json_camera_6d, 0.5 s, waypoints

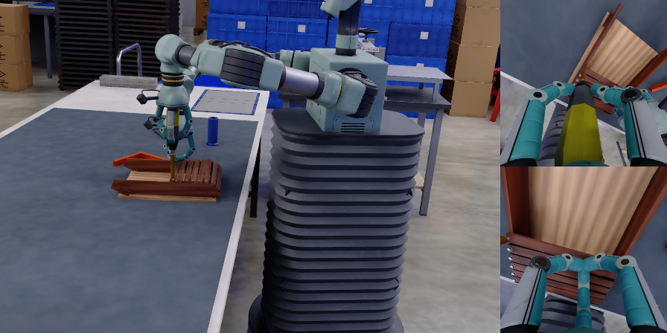R -227 -16 1774, -5 97 23, 24 -21 95, 0, tips 0 -6 132, 5 2 132, -6 4 132. L -219 -85 1611, -5 94 34, -87 -21 44, 27, tips 0 20 145, 19 -12 145, -18 -11 144. Base. Camera 652, 5 -94 -33
{"right": {"position": [-0.227, -0.016, 1.774], "rotation": [-0.969, -0.102, 0.224, 0.241, -0.214, 0.947], "gripper": 0.000, "thumb": [0.000, -0.006, 0.132], "index": [0.005, 0.002, 0.132], "middle": [-0.006, 0.004, 0.132]}, "left": {"position": [-0.219, -0.085, 1.611], "rotation": [-0.487, 0.278, -0.828, -0.872, -0.210, 0.442], "gripper": 0.027, "thumb": [0.000, 0.020, 0.145], "index": [0.019, -0.012, 0.145], "middle": [-0.018, -0.011, 0.144]}, "base": [0.000, 0.000, 0.000]}

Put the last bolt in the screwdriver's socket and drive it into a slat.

{"right": {"position": [-0.227, -0.016, 1.774], "rotation": [-0.969, -0.102, 0.224, 0.241, -0.214, 0.947], "gripper": 0.000, "thumb": [0.000, 0.001, 0.127], "index": [-0.004, -0.003, 0.124], "middle": [0.004, -0.002, 0.124]}, "left": {"position": [-0.218, -0.086, 1.611], "rotation": [-0.487, 0.278, -0.828, -0.872, -0.210, 0.442], "gripper": 0.012, "thumb": [0.002, 0.000, 0.134], "index": [-0.015, 0.008, 0.117], "middle": [0.009, -0.002, 0.128]}, "base": [0.000, 0.000, 0.000]}
